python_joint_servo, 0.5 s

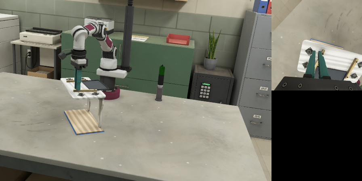R joints 0 53 40 -34 106 -169, 537 2 223, 0 -1 -100, -70 -72 1, 9. Camera 1778 473 669, -94 -15 -32, -19 98 9
arm.servo_j([-0.005, 0.916, 0.701, -0.587, 1.847, -2.949])
arm.gripper.move(0.009)

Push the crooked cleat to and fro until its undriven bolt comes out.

arm.servo_j([-0.023, 0.943, 0.637, -0.613, 1.900, -2.801])
arm.gripper.move(0.049)
